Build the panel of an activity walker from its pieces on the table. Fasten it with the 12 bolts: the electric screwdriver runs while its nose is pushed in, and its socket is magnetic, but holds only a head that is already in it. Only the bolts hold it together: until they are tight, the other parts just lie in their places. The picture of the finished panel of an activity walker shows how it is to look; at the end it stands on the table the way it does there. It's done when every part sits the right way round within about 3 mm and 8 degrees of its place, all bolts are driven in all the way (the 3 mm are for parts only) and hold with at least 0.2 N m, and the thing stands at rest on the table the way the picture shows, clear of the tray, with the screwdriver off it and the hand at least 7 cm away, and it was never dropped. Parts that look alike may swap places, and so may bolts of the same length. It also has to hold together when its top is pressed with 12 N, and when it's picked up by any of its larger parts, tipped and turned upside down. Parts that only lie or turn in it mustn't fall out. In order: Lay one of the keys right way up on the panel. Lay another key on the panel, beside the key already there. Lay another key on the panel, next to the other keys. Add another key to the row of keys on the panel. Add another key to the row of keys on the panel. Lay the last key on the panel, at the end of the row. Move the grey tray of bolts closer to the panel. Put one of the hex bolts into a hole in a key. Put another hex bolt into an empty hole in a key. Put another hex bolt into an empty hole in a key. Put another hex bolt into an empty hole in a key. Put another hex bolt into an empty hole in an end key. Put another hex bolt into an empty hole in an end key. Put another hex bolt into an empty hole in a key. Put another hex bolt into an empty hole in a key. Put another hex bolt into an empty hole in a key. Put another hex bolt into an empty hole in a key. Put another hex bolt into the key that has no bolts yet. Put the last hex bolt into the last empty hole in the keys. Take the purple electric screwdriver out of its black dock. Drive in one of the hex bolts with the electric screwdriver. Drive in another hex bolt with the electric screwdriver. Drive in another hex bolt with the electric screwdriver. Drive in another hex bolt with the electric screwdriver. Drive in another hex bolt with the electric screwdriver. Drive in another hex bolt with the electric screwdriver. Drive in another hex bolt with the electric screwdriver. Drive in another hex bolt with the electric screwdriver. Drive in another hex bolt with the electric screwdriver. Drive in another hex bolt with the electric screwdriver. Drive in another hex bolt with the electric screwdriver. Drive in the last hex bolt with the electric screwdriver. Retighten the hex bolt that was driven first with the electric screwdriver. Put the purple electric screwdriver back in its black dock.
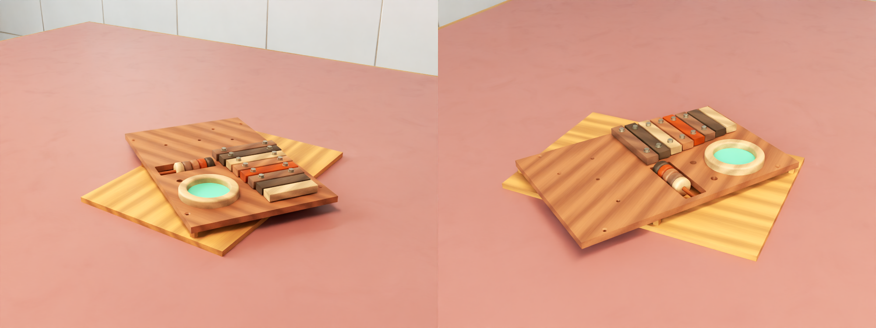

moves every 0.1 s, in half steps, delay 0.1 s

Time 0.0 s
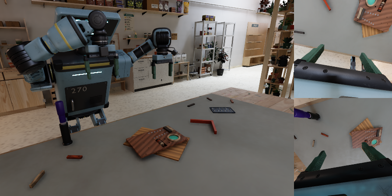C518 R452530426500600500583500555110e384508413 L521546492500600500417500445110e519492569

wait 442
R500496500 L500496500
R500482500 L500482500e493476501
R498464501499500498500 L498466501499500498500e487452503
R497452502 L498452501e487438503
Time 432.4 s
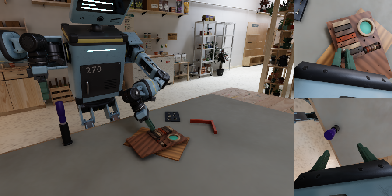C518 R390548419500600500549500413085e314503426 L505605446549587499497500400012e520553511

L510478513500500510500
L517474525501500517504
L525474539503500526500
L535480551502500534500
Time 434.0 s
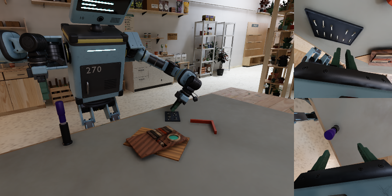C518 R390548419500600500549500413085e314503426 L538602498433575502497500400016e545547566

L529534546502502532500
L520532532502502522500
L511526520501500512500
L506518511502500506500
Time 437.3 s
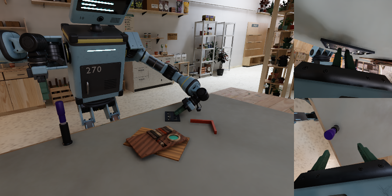C518 R390548419500600500549500413085e314503426 L543612506420560501499500400011e542552561

hold
L500502500
L500502500500498500489
hold
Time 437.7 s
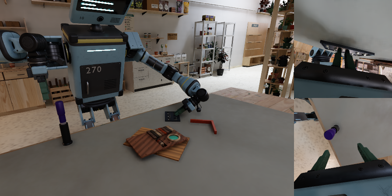C518 R390548419500600500549500413085e314503426 L543613506420560501499500400011e542552561

L500502500500500500500
hold
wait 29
L500500500
L500496500
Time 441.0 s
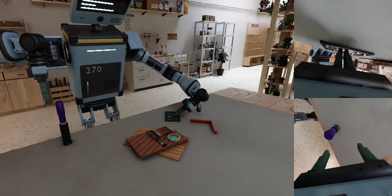C518 R390548419500600500549500413085e314503426 L543613506420560501499500400006e542552561

L498488497500500497500
L494478489499500493500
L489468476499500486500
L482460461500500477500
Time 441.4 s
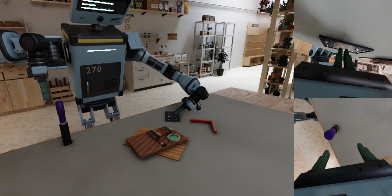C518 R390548419500600500549500413085e314503426 L542608503424565501499500400006e543550564

L474456444499500470500e515474509
L468456431499500460500
L462462423500500454500
L459470415498500453500
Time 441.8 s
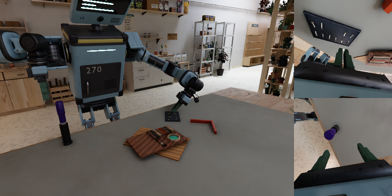C518 R390548419500600500549500413085e314503426 L535599489446584501499501400006e546545562

L458480411499500450500
L458488411499500447500
L459496413497500448500
L458500411497500448500
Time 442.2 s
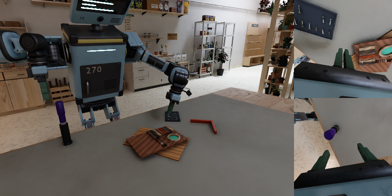C518 R390548419500600500549500413085e314503426 L527597469482598501499501400006e544547546

L456504409499500447500
L456508409498500446500
L459512413499500447500
L461514419499500450500
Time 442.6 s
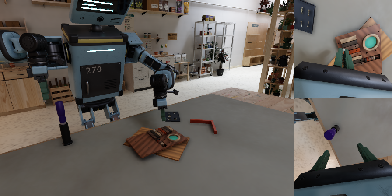C518 R390548419500600500549500413085e314503426 L517598449522598501499501400006e533548521

L468516431498500458500e435494414
L474520444498500466500
L482520461499500476500
L488520479502500486500
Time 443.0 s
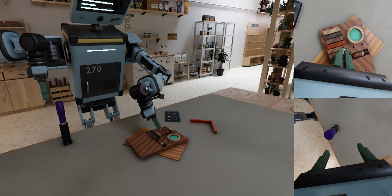C518 R390548419500600500549500413085e314503426 L511602436547588500500500400006e520547506

L495516491501500494500
L499512498
hold
hold
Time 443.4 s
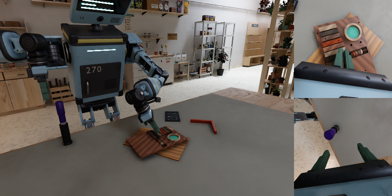C518 R390548419500600500549500413085e314503426 L511604435549587500500500400006e518548504

hold
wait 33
L499502498
hold
L500502500
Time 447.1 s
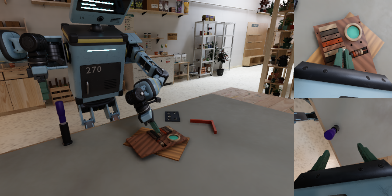C518 R390548419500600500549500413085e314503426 L511604435549587500500500400006e517548504

L501504502
hold
L500504500
L500504500
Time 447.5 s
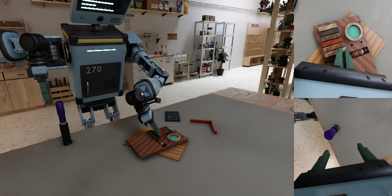C518 R390548419500600500549500413085e314503426 L511605435549587500500500400006e517549504

L500504500
L500506500
L500506500
L500504500
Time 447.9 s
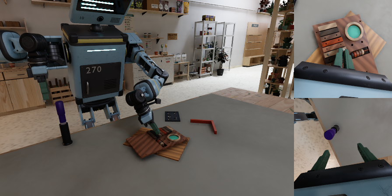C518 R390548419500600500549500413085e314503426 L511606435549587500500500400006e517549504

L500504500
hold
hold
hold
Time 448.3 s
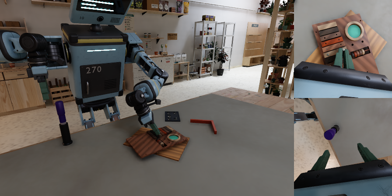C518 R390548419500600500549500413085e314503426 L511607435549587500500500400006e517549504

hold
hold
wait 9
L500500500500500500515
L500500500500500500506
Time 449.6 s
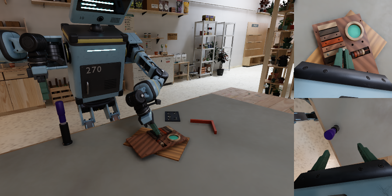C518 R390548419500600500549500413085e314503426 L511607435549587500500500400007e517549504

hold
hold
hold
L500498500
L500496500
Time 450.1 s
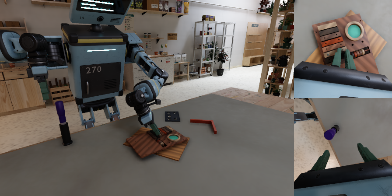C518 R390548419500600500549500413085e314503426 L511607435549587500500500400012e517549504

L502492499
L500488500
L502482506501500504500
L506476513500500510504
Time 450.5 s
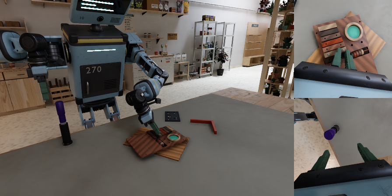C518 R390548419500600500549500413085e314503426 L511605435549587500500500400012e518549505

L510474525499500518500e541490529
L515476539500500526500
L520480551502500534500
L522486564502500544500
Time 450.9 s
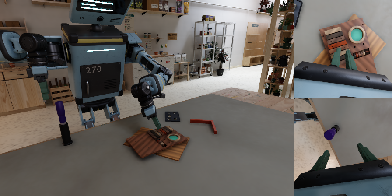C518 R390548419500600500549500413085e314503426 L513599442534594500499500400016e528547515

L525490570501500550500
L527492573503500552500
L527496573503502552500
L527498573503502552500
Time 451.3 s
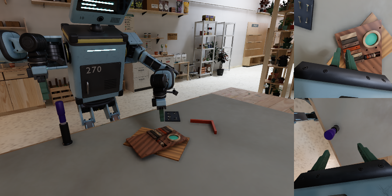C518 R390548419500600500549500413085e314503426 L518597456503600500499500400016e537549529

L527502576503500552500e530496586
L526506574501500550500
L526512574501500550500
L526518574501500553500
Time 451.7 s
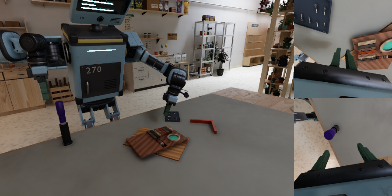C518 R390548419500600500549500413085e314503426 L524598474460592501498500400016e543549552

L526526571501500550500
L524532565502500544500
L521534555503500539500
L515534544502500532500
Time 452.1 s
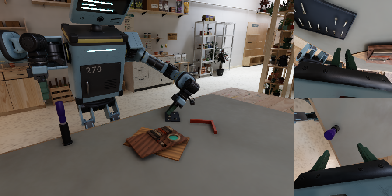C518 R390548419500600500549500413085e314503426 L530603489430572501498500400016e542551560

L509530531500502523500
L508524519500502513500
L505518509501500504500
L501512504
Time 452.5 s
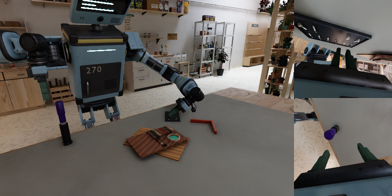C518 R390548419500600500549500413085e314503426 L532609495420560501498500400016e541554559

L500508500
hold
L500500500
hold
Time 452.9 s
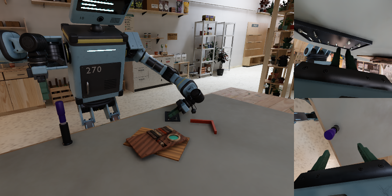C518 R390548419500600500549500413085e314503426 L532611495420560501498500400016e540554559

hold
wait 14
L500500500501500502495
L500502500501496502500
L500504497500494500500
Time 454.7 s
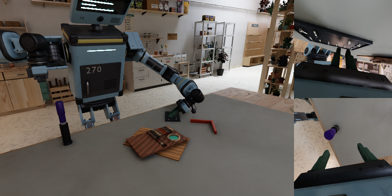C518 R390548419500600500549500413085e314503426 L532611495420560501499500400011e540554559

L502508499500494500500
L500510500
L500510500500498500500
L500508500
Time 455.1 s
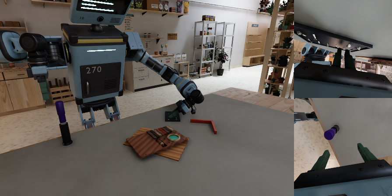C518 R390548419500600500549500413085e314503426 L532613495420560499502500400011e540555560

hold
L500502500
L500502500500500500489
hold
hold
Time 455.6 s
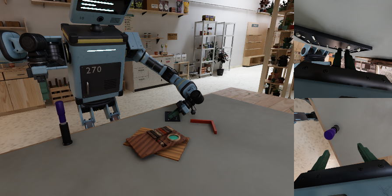C518 R390548419500600500549500413085e314503426 L532613495420560498502500400007e540555559

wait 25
L501498502
L500494500500500497500
L496484495501500494500
L490474487500500490500
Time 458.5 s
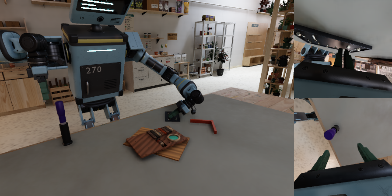C518 R390548419500600500549500413085e314503426 L532612495421561498502500400006e540554561

L485464474499500483500
L479460463500500472500
L472456451500500462500
L465456443501500456500
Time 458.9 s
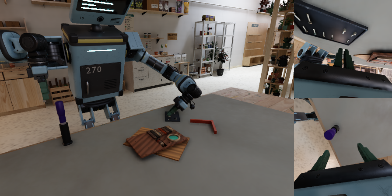C518 R390548419500600500549500413085e314503426 L528604489433574499502501400006e543551561

L463464440500500452500
L460476437500500449500
L459486435500500449500
L461492434500500449500
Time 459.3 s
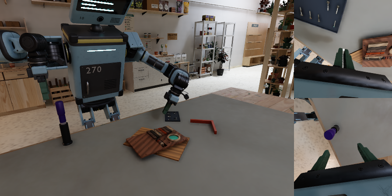C518 R390548419500600500549500413085e314503426 L521598477460592500502501400006e543549554

L462498436500500449500
L462502436500500449500e470498404
L462506439502500448500
L463508440500500449500
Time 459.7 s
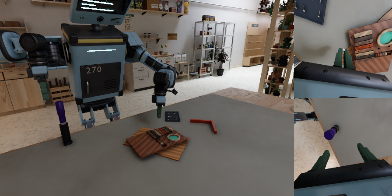C518 R390548419500600500549500413085e314503426 L512597462498600501502501400006e539550535

L461514441499500450500
L465516446500500454500
L471518457501500463500
L480520468500500472500
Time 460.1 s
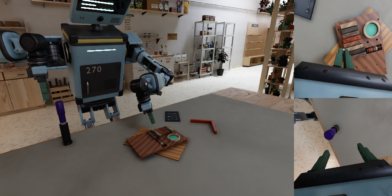C518 R390548419500600500549500413085e314503426 L504600448538592502503501400006e523550511

L488520479499502483500
L493516488498502491500
L496510495
L499508498
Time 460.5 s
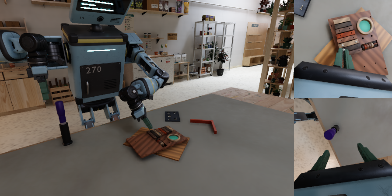C518 R390548419500600500549500413085e314503426 L501604444549587501502500400006e518551507

L500504500
L500502500502500499500
hold
hold
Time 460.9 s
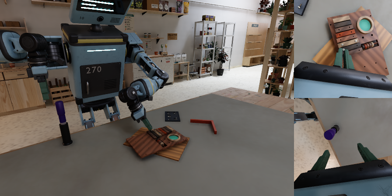C518 R390548419500600500549500413085e314503426 L501605444549587502502500400006e518551507

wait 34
L500502500
hold
L500502500
L500504500
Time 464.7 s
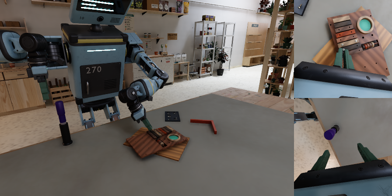C518 R390548419500600500549500413085e314503426 L501605444549587502502500400006e518552507

hold
L500506500
L500506500
L498506501
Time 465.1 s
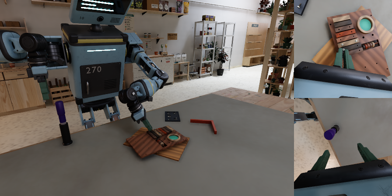C518 R390548419500600500549500413085e314503426 L501606444549587502502500400006e517552507

L500504500
hold
hold
hold
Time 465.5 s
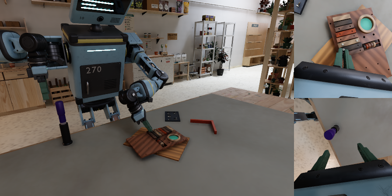C518 R390548419500600500549500413085e314503426 L501607444549587502502500400006e517552507

hold
hold
hold
hold
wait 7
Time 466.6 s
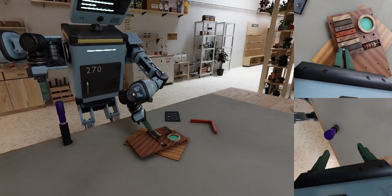C518 R390548419500600500549500413085e314503426 L501607444549587502502500400006e517552507

hold
hold
L498500501500500500514
L498500501500500500506
hold
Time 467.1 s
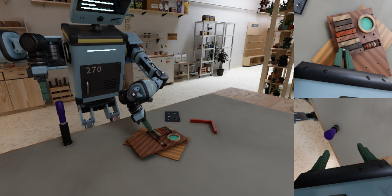C518 R390548419500600500549500413085e314503426 L501607444549587502502500400014e517552507

hold
hold
L500498500e503492495
L500494500
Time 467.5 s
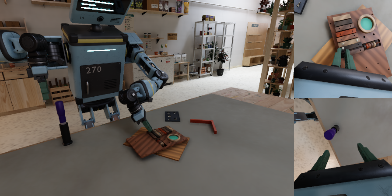C518 R390548419500600500549500413085e314503426 L501607444549587502502501400012e517552507

L502490499
L501486502
L506480508499500506500
L514476514500500513504
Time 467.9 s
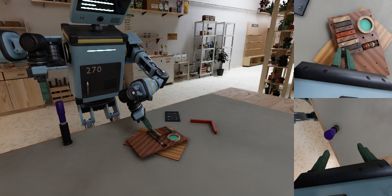C518 R390548419500600500549500413085e314503426 L501604444549587501502500400012e518551506

L524476527500502523500
L531478536501504530500
L541480549501504537500
L547484557502502544500
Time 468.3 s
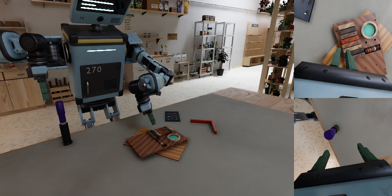C518 R390548419500600500549500413085e314503426 L508598453528596500500501400016e531550520

L550490560500502548500e561490597
L550494560501504550500
L551496562501504550500
L554500562503504549500
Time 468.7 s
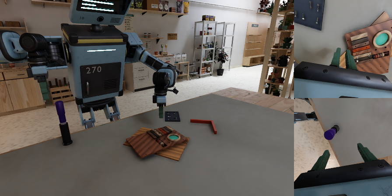C518 R390548419500600500549500413085e314503426 L519597466491600501497500400016e542547541

L554504562503504549500
L552508563504504550500
L551514562504504550500
L551522562504504550500
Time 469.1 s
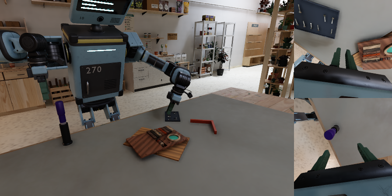C518 R390548419500600500549500413085e314503426 L529598478459591503494501400016e545546552

L547532557503504546500
L543536551504504540500
L534536540503504533500
L525534531503502523500
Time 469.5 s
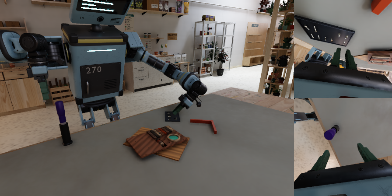C518 R390548419500600500549500413085e314503426 L540605491429570506491500400016e543549554

L515528522501502514500
L509520511502502509500
L502512503
L501508502
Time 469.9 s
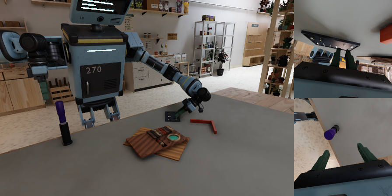C518 R390548419500600500549500413085e314503426 L542610494423564507490500400016e542551550

hold
hold
hold
hold
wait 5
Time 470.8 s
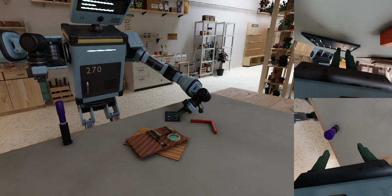C518 R390548419500600500549500413085e314503426 L542610494424564508490500400016e542551550

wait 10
L500500500500498500495
L500502500
L500504500500496500500
L499508498500496500500
L502510499500496500500
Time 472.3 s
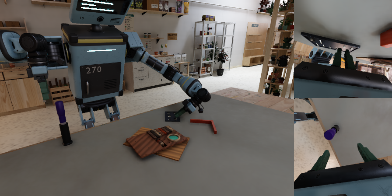C518 R390548419500600500549500413085e314503426 L542611494424564506492500400011e542551550

L500510500
L500508500
L500506500
L500504500
